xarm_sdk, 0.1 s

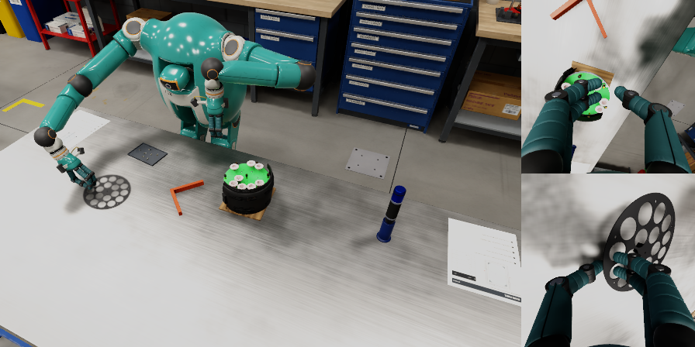R 580 -162 23, -5 42 -90, -12 90 43, 12, tips 0 -14 143, 12 15 145, -12 14 145. L 336 300 252, 0 0 -100, -95 -31 -1, 18, tips 0 18 145, 12 -17 146, -12 -17 146. Base. Camera 1238 871 1007, -68 -31 -67, -41 91 -1
right.set_servo_cartesian([579.7, -162.3, 23.4, 154.8, 0.0, -172.6])
right.set_gripper_position(81)
right.move_thumb(0.0, -14.3, 143.4)
right.move_index(11.5, 15.0, 145.3)
right.move_middle(-11.5, 14.5, 145.2)
left.set_servo_cartesian([335.6, 300.3, 252.0, -179.7, 0.1, -71.7])
left.set_gripper_position(118)
left.move_thumb(0.0, 17.8, 145.1)
left.move_index(11.5, -16.8, 146.4)
left.move_middle(-11.5, -16.8, 146.4)
base.move(0.0, 0.0, 0.0)

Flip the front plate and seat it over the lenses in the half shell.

right.set_servo_cartesian([579.8, -160.3, 22.3, 154.8, 0.0, -172.6])
right.set_gripper_position(27)
right.move_thumb(0.0, -10.5, 142.1)
right.move_index(11.5, 11.0, 144.1)
right.move_middle(-11.5, 11.7, 144.3)
left.set_servo_cartesian([335.6, 300.4, 251.9, -179.7, 0.0, -71.7])
left.set_gripper_position(116)
left.move_thumb(0.0, 17.6, 145.1)
left.move_index(11.5, -16.2, 146.3)
left.move_middle(-11.5, -16.3, 146.3)
